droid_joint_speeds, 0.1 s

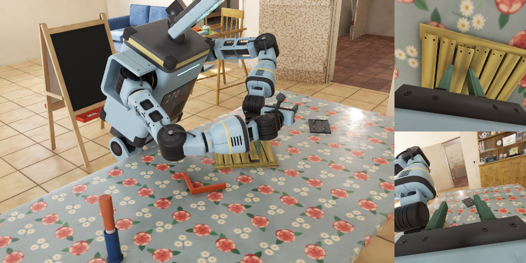R joints 91 30 -61 78 -33 50 -79, 591 -10 271, 0 100 -1, 100 0 0, 58. L joints 128 9 -123 98 -84 57 27, 452 17 39, 1 -1 -100, -85 -52 0, 30. Torso joints 396. Base. Camera 993 -1318 810, -47 77 -43, 86 50 -4

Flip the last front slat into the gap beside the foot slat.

[0.00, 0.00, 0.00, 0.00, 0.00, 0.00, 0.00, 0.47, -0.05, -0.05, 0.01, -0.10, 0.01, 0.00, -0.03, 0.99, 0.000, 0.000, 0.000, 0.00]
